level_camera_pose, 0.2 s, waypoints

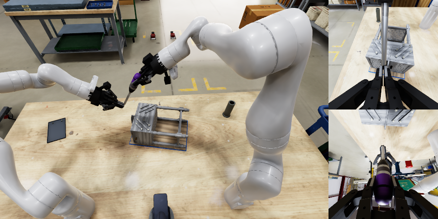R -113 463 545, -78 63 -1, -3 -6 -100, 33. L -224 618 540, 78 62 5, 7 -1 -100, 2. Camera 821, 0 77 63, 100 0 0
R472616386422563499497494400033 L444654385578562505507499400002

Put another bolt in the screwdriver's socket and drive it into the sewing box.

R471616386422563499497494400022 L444654385578562505507499400000
